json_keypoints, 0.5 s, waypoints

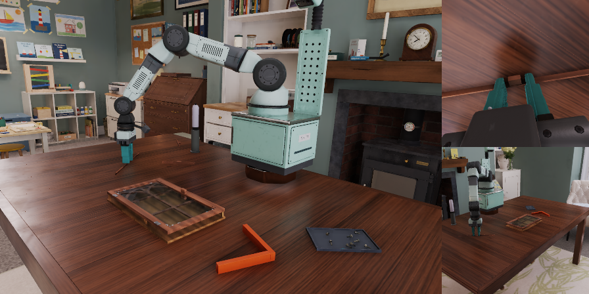R 339 -476 21, 0 0 -100, -74 -67 0, 30. Camera 949 649 395, -70 -67 -25, -70 71 3
{"arm": {"points": [339.1, -476.9, 141.0, 357.7, -459.9, 21.1, 320.9, -493.1, 21.0]}}

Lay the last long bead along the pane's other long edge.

{"arm": {"points": [334.0, -471.4, 137.4, 352.6, -454.1, 17.5, 315.8, -487.3, 17.3]}}
